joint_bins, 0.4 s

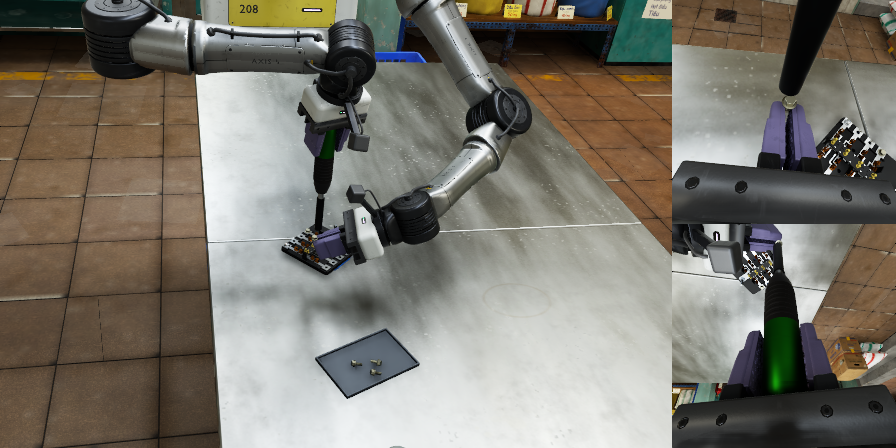R joints 87 12 -88 93 101 -99 62, 451 20 317, -26 -9 -96, 34 -94 0, 31. L joints 39 34 -67 90 -65 47 -81, 453 34 103, -13 -90 -41, -99 14 0, 4. Torso joints 397. Base. Camera 1420 -206 867, -79 21 -58, 20 98 9

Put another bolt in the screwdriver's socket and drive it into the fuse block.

123 130 125 132 123 132 129 0 128 128 128 128 128 128 128 0 128 128 128 128
